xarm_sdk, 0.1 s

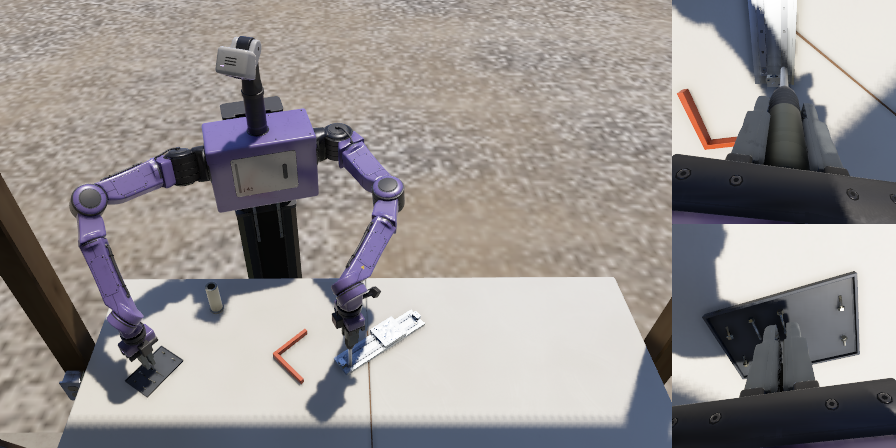R 475 -445 37, 7 5 -100, -60 80 0, 8. L 622 138 166, 0 1 -100, 98 19 0, 29. Base. Camera 1498 -99 1486, -70 16 -70, 24 97 -2
right.set_servo_cartesian([475.1, -445.1, 36.6, 180.0, 5.0, -143.4])
right.set_gripper_position(69)
left.set_servo_cartesian([622.1, 138.3, 165.8, 179.8, -0.6, 101.0])
left.set_gripper_position(264)
base.move(0.0, 0.0, 0.0)

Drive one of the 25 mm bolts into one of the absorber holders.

right.set_servo_cartesian([475.4, -445.3, 22.7, 180.0, 5.0, -143.3])
right.set_gripper_position(79)
left.set_servo_cartesian([622.3, 138.1, 189.6, 179.9, -0.5, 100.9])
left.set_gripper_position(2)
